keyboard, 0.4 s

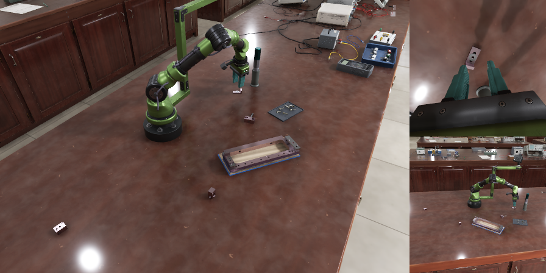R 156 751 1356, 0 98 21, -55 -18 81, 36. Camera 1572, -1 63 77, 100 2 0

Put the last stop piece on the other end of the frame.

> f2 k5 e15 j3
